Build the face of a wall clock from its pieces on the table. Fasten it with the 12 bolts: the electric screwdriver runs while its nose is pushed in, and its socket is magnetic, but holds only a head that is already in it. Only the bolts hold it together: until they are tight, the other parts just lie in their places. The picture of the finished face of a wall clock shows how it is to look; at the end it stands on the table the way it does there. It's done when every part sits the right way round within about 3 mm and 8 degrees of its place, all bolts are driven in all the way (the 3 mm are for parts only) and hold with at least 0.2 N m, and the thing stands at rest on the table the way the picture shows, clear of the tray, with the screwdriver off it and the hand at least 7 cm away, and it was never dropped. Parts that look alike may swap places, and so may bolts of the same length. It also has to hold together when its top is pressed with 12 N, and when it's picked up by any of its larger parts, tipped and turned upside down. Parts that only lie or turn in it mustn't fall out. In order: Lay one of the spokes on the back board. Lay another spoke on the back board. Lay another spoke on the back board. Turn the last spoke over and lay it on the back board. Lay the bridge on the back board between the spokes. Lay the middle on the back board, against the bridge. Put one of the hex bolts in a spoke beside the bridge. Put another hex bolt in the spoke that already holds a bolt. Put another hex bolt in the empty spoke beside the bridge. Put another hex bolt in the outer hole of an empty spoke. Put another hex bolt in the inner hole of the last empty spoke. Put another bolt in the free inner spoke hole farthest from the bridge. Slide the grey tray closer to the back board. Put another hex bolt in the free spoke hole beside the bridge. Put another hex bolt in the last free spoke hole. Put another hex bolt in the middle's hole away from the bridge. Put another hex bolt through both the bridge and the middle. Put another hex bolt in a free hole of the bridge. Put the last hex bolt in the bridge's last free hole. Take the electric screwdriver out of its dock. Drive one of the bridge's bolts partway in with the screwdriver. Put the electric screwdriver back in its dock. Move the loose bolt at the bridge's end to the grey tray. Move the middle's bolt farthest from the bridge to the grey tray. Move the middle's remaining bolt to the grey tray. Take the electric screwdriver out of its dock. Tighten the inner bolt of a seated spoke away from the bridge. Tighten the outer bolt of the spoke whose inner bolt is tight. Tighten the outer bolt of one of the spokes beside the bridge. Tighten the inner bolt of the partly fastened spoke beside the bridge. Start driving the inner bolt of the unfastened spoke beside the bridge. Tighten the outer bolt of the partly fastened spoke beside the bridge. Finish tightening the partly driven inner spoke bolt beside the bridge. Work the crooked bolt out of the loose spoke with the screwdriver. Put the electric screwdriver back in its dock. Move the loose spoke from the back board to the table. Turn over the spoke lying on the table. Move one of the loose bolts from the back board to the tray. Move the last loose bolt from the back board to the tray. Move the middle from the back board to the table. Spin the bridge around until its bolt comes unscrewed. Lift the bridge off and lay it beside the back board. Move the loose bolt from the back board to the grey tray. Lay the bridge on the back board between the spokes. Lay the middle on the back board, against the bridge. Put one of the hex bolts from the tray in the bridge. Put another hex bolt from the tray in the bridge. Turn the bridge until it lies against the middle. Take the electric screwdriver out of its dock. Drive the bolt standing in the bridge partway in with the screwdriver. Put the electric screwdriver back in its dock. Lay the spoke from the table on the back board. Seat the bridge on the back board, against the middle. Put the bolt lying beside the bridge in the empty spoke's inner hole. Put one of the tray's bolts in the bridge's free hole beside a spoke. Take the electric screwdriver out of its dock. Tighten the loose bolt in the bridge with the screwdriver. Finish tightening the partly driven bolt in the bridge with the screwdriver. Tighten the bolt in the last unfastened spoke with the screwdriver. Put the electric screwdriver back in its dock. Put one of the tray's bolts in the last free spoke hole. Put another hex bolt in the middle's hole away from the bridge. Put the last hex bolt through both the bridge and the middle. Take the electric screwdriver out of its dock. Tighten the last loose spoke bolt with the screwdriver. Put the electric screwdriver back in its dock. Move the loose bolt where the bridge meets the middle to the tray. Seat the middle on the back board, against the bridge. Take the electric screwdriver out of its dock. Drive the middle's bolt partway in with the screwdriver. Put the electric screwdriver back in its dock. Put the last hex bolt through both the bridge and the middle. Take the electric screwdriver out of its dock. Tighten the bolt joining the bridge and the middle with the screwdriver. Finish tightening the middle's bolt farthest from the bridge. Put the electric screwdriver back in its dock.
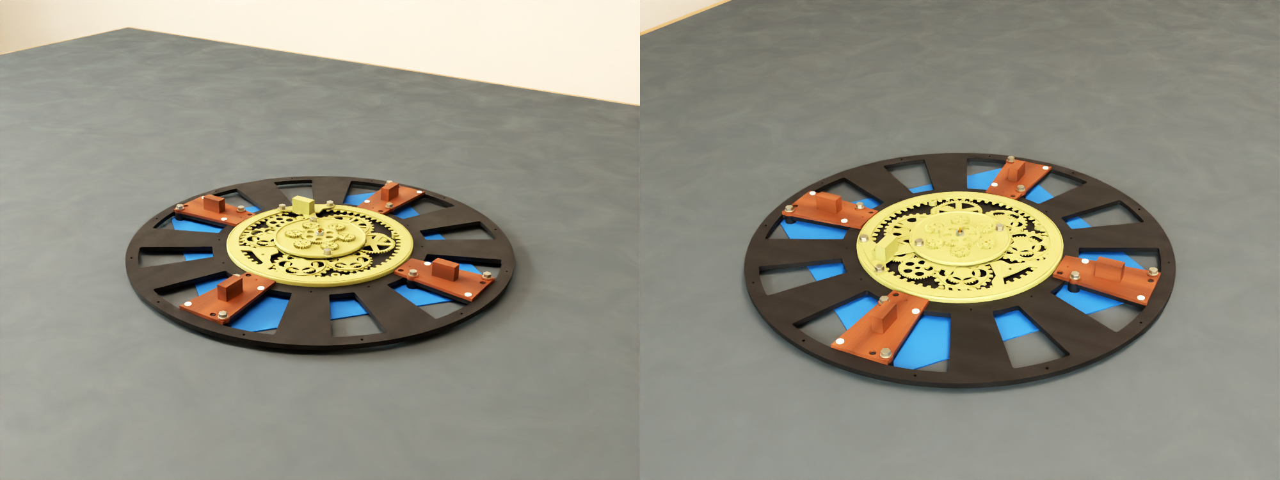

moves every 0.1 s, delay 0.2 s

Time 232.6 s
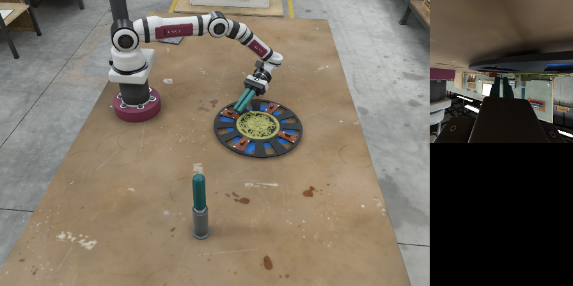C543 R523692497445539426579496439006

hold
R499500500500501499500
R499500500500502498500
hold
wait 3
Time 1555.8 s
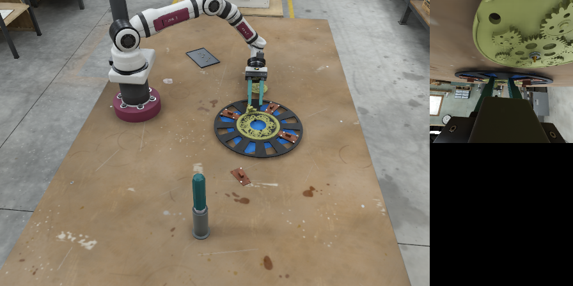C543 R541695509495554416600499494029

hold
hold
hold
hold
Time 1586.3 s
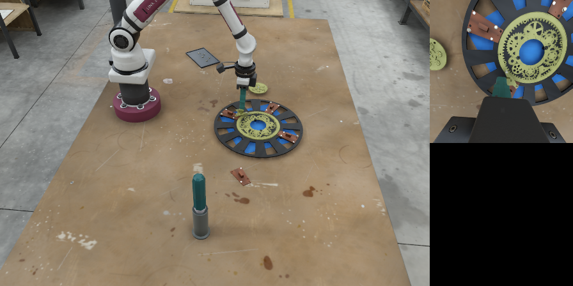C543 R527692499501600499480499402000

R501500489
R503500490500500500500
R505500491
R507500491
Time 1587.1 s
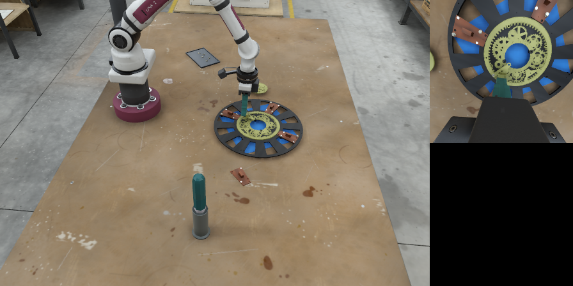C543 R529692492501600499480499402000

R511499502
R511500504
R509500506
R508500508
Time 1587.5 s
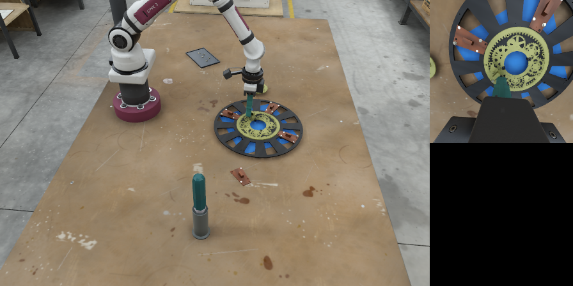C543 R533692491501600499480499402000

R505500509
R504500510
R502500511
R500500511
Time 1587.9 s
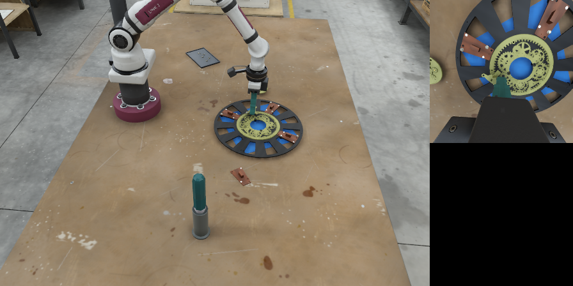C543 R536692494501600499480499402000

R497500510
R495500509
R493500508
R492500507
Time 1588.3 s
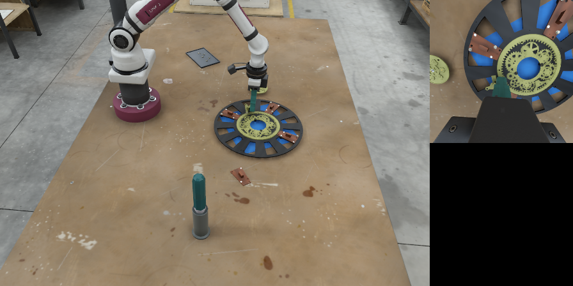C543 R536692499501600498480499402000

R491500505
R490500503
R489500501
R487500500
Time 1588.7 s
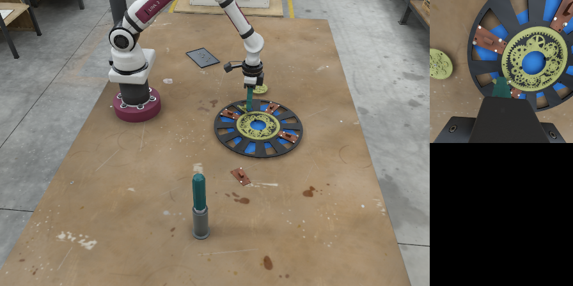C543 R533692501502600498480499402000

R486500498
R489499495
R492500492
R494500491
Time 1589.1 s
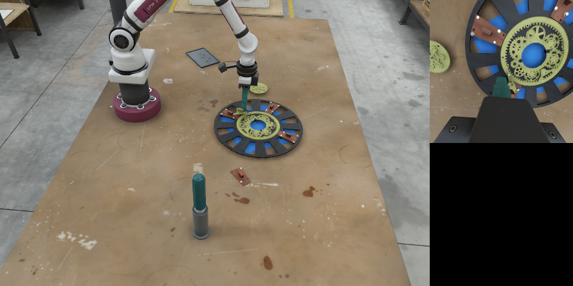C543 R529692501502600498480499402000

R497500490
R498500490
R500500489
R502500489
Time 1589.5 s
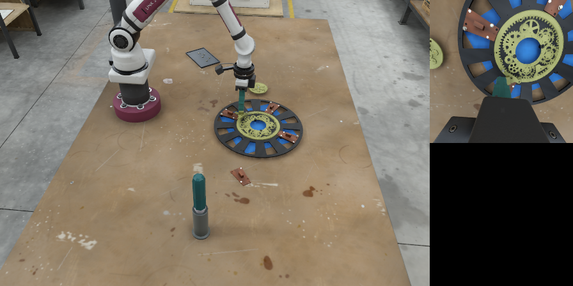C543 R526692498502600499480499402000

R505500490
R507500492
R509500493
R510500495
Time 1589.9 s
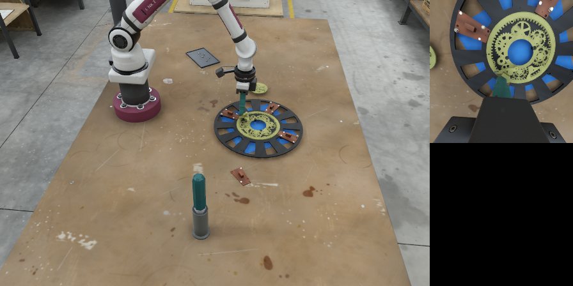C543 R527692493501600499480499402000

R510500497
R511500499
R512500501
R513500502
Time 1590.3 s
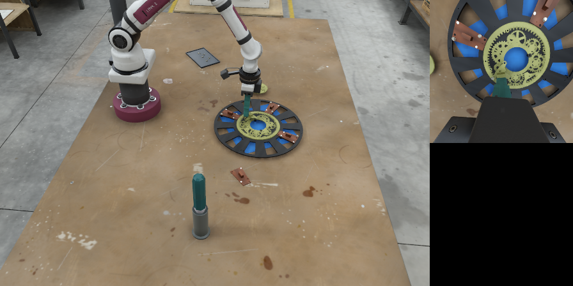C543 R531692491501600499480499402000

R513500504
R511500507
R506500509
R504500509
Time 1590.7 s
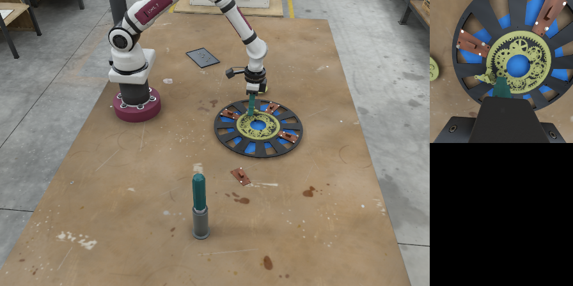C543 R535692492501600499481499402000

R502500506
R501500503
hold
hold
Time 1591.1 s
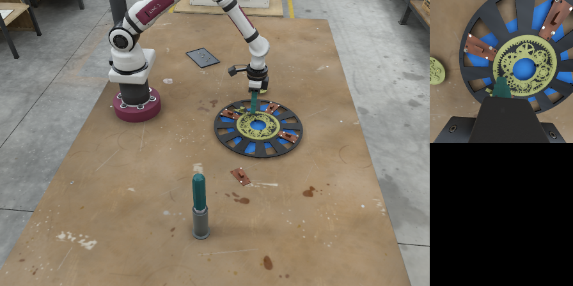C543 R537692496501600499480499402000

hold
hold
hold
hold
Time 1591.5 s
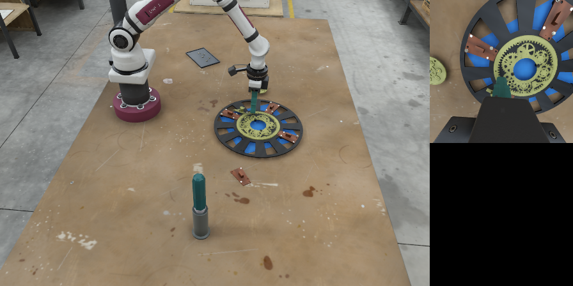C543 R537692496501600499480499402000

hold
hold
hold
hold
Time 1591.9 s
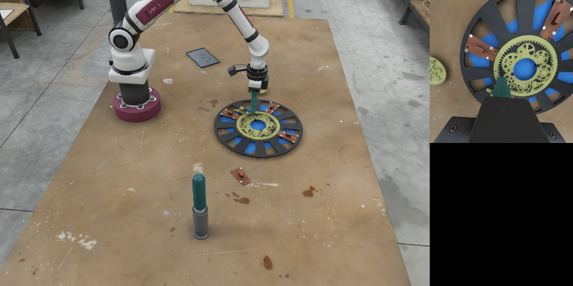C543 R537692496501600499480499402000

hold
hold
hold
hold
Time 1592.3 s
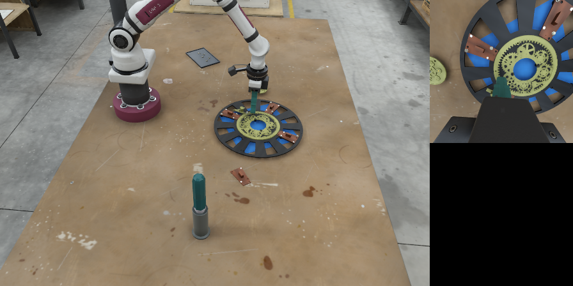C543 R537692496501600499480499402000

hold
hold
hold
hold
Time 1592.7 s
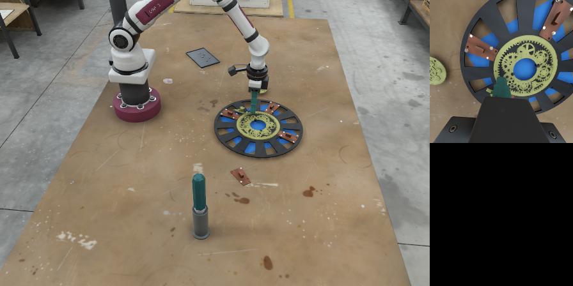C543 R537692496501600499480499402000

hold
hold
hold
hold
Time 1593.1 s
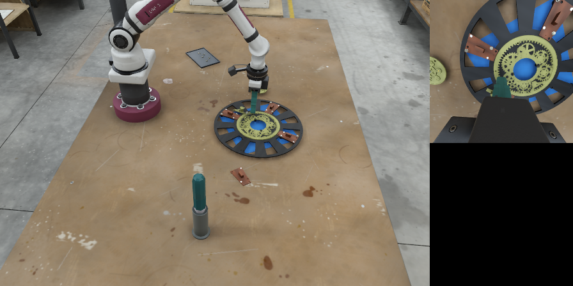C543 R537692496501600499480499402000

hold
hold
hold
hold
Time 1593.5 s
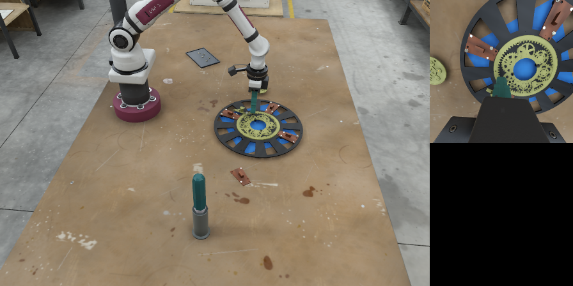C543 R537692496501600499480499402000

hold
hold
hold
hold
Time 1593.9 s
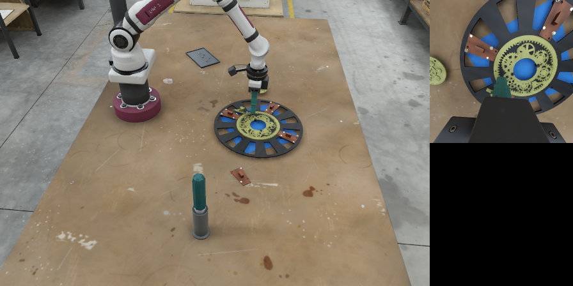C543 R537692496501600499480499402000

hold
hold
hold
hold
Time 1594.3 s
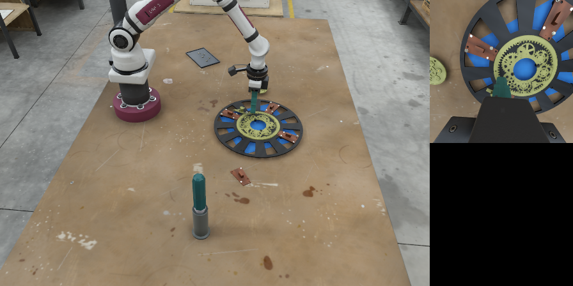C543 R537692496501600499480499402000

hold
hold
hold
hold
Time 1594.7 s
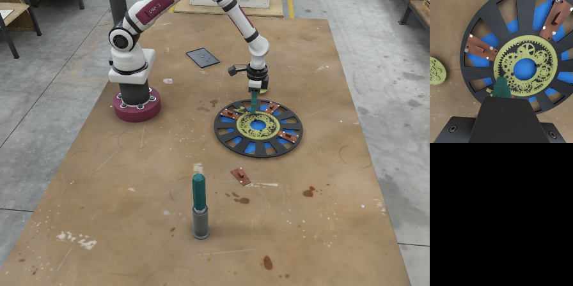C543 R537692496501600499480499402000

hold
hold
hold
hold
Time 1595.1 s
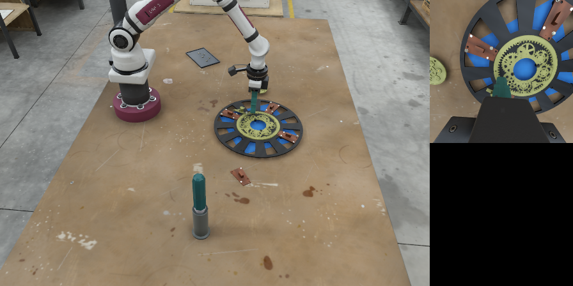C543 R537692496501600499480499402000

hold
hold
hold
hold
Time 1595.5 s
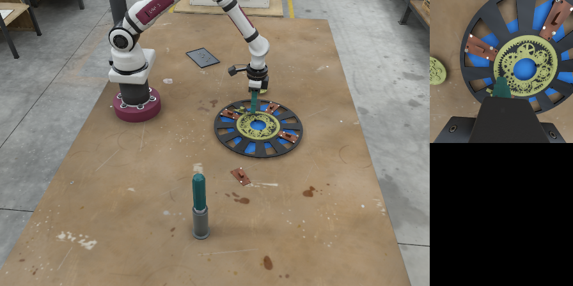C543 R537692496501600499480499402000

hold
R500497500
R500493500
R500489500500496500500
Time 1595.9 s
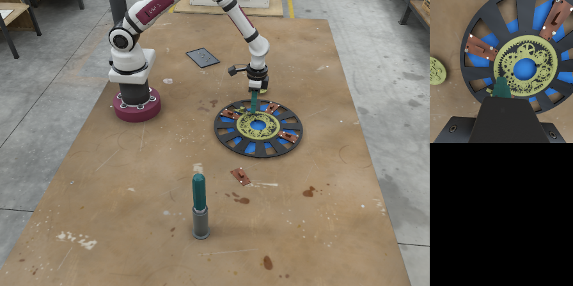C543 R537692496501600499480499402000

R499487501500491500500
R497489502500482500500
R495494503499474500514
R494497504499468499508
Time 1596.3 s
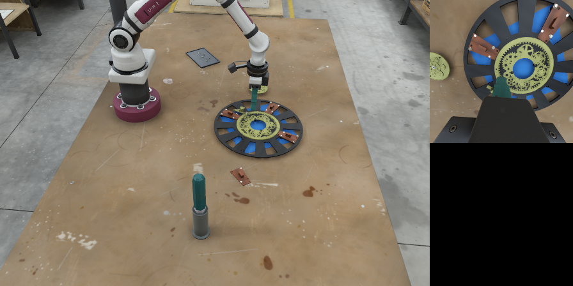C543 R537688496502600499484499401000

R494498504499465499500
R494498504499465500500
R494498503499465500505
R493498503499465500500
